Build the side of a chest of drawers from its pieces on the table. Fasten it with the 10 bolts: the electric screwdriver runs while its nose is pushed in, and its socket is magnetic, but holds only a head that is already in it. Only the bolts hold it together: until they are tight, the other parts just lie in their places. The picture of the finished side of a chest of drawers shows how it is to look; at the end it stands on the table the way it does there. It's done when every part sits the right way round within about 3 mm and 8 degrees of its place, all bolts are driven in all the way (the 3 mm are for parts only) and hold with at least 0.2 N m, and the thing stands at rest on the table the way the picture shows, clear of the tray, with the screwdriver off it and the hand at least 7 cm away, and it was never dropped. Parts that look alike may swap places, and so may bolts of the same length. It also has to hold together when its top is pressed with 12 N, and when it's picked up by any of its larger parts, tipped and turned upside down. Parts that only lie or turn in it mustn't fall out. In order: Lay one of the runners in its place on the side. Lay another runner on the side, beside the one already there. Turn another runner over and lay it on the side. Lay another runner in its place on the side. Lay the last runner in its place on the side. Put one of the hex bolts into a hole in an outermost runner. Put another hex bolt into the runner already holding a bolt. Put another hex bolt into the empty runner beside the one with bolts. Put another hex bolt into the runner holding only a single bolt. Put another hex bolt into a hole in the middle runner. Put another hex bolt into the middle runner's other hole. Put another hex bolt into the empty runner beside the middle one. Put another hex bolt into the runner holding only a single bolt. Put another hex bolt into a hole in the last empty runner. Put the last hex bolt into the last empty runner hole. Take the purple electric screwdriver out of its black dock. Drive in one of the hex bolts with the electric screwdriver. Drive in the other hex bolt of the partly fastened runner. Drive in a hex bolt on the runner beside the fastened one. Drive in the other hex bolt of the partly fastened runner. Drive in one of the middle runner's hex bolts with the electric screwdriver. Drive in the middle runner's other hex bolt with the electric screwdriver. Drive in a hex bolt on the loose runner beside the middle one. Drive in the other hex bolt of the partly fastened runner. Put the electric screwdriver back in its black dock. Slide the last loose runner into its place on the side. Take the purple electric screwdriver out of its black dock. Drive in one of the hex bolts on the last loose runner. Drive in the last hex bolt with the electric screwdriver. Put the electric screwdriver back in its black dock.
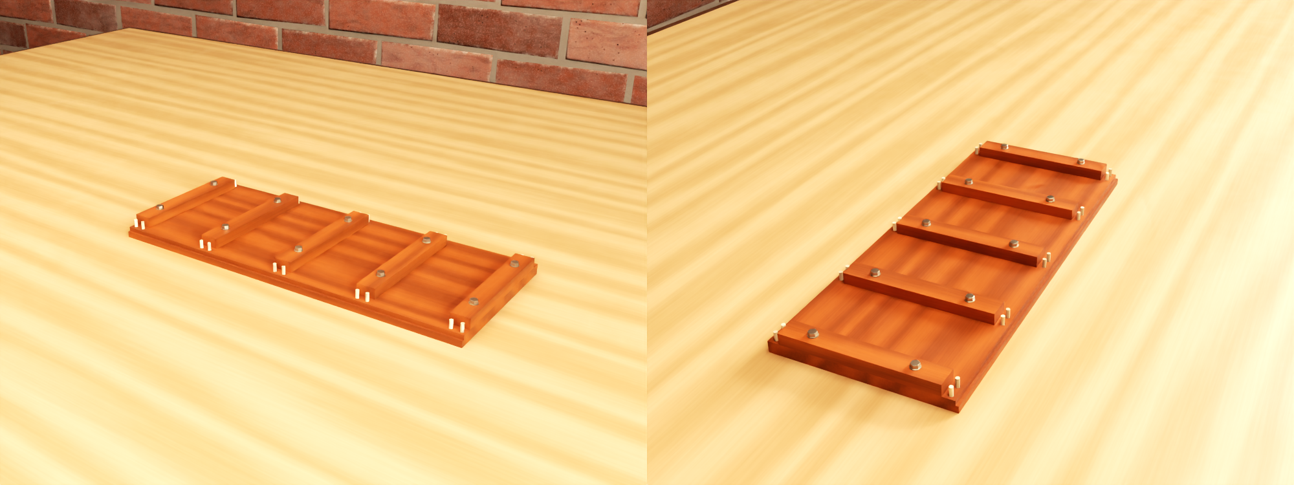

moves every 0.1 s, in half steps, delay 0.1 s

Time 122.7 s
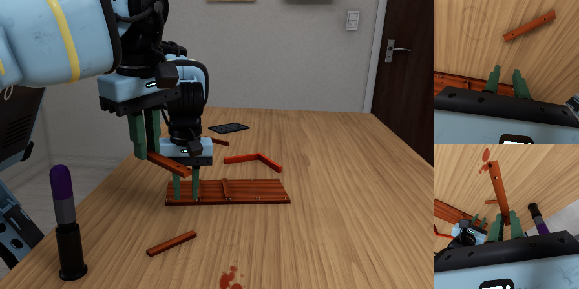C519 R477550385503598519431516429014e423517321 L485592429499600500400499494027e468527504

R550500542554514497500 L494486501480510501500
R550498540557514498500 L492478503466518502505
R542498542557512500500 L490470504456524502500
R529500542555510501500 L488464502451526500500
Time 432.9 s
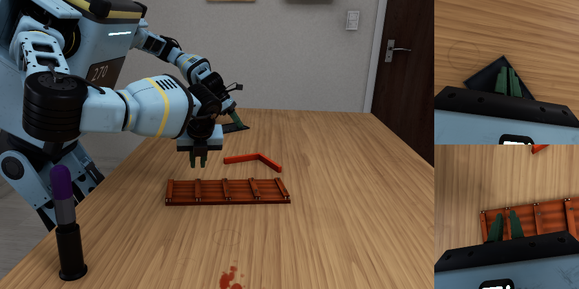C519 R489591475493587550599501512015e433534399 L528605616557582488479500402002e444530670

hold
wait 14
R500500502 L500498500
R503498506500500498500 L500490500
R506496513501500496500 L501476496498498500500
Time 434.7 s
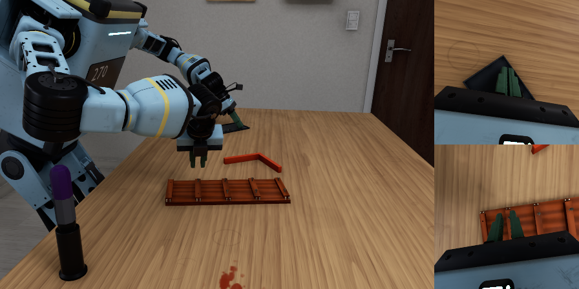C519 R489591475494587549599500512015e433534400 L528604616557582488479500402002e444530670

R509492527501500494500 L500464490494496501500
R512488536501500494500 L496464474487490504500
R518484544503500491500 L489474449473480509500
R522482547502500489500 L484486421460470513500
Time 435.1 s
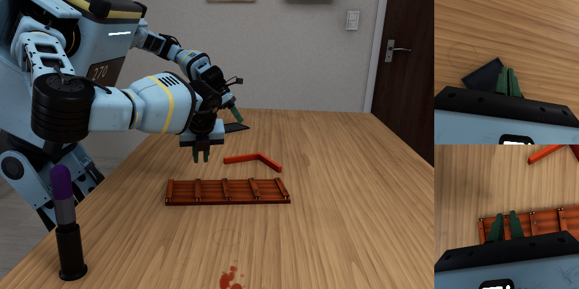C519 R492588483498586551599495512015e437536402 L527597610555582484488488401002e444529670

R521482549502500489500e530500519 L481490404450462517500
R520482547500500490500 L482490396446458519500
R518484548500500490500 L482488394447458521500e526540473
R518484548502500489500 L481488392448460525500
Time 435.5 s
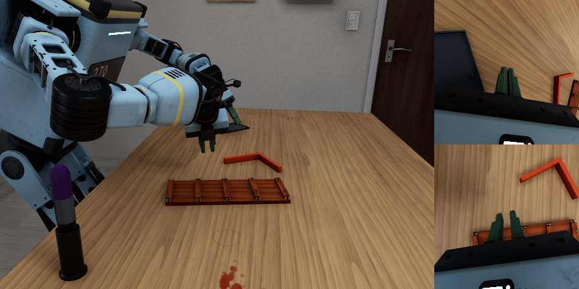C519 R496585493505586551598487512015e444536406 L523595588551580468520453414002e449537665

R520484547502500489500 L482488394450460527500
R520484547502500489500 L480488396451460531500
R519484550500500490500 L480488396451462533500e523552456
R518484548500500490500 L482490396451462535500
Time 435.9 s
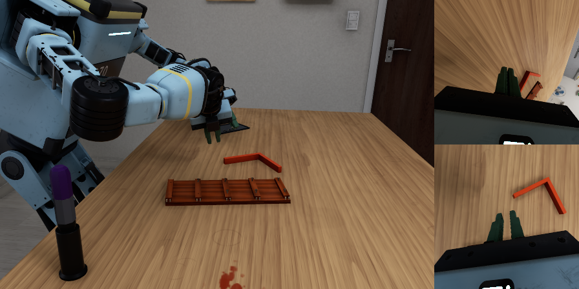C519 R501581503511585552597480512015e450537412 L519592566545576453554435447002e454548657

R520484547502500489500 L482490396452462539500
R520484547502502489500 L480490396454464540500e516560438
R521482549500502490500 L480488396456466542500
R518484548500500490500 L481488402458468542500
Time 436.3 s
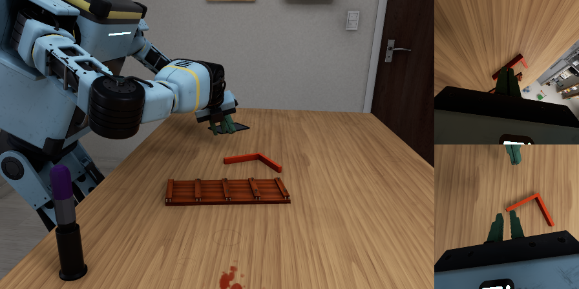C519 R505578514518583553595473511015e456538419 L515590543537570439582445487002e457561643

R517486542500500490500e525494528 L483488412464472541500e503548433
R514494536501500492500 L486492431473478533500
R511504529 L493494459483486519500
R508516521 L497498480491494510500
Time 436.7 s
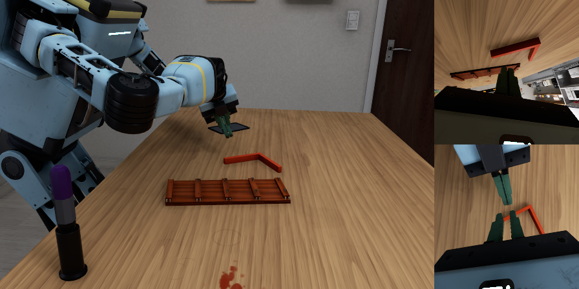C519 R508576522522582553594467512015e460538425 L512588528532565431593466511002e457570632

R505514515
R503512508
hold
hold
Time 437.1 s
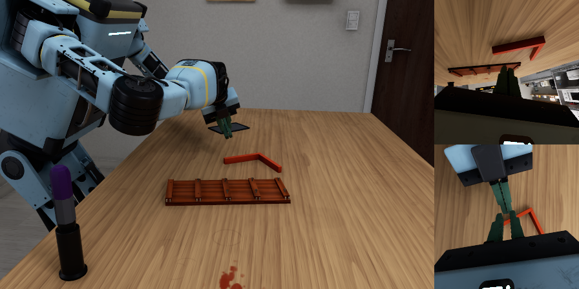C519 R509579524522582553594467512015e461540426 L512588527531564430594467512002e457570631

hold
R500500500
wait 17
R500502502
R501504504
R503510508
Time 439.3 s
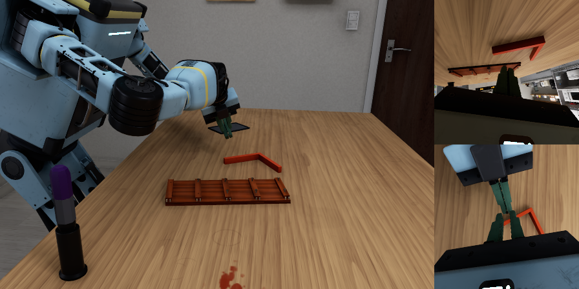C519 R509579524522582553594467512015e461540427 L512588527531564430594467512002e457570631

R506518511
R506522513
R504518511
R501510508
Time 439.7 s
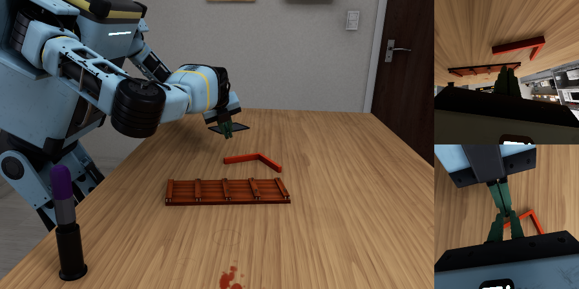C519 R510583527522582553594467512015e462542429 L512588527531564430594467512002e457570631

hold
hold
R500502500500500500485
hold
R500500500
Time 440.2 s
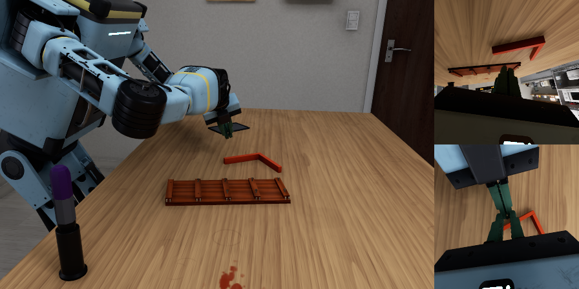C519 R510584527522582553594467512007e462542430 L512588527531564430594467512002e457570631

L500500500
hold
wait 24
L500500500500500500514
L500500500500500500512
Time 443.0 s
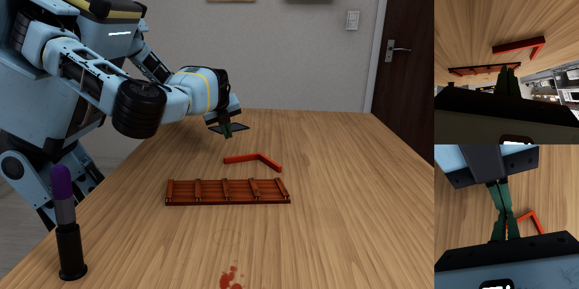C519 R510584527522582553594467512006e462542430 L512587527531564430594467512004e457570631

hold
hold
R500498498 L500500502
R499492494 L497496509
R496488487 L495492519502500500500
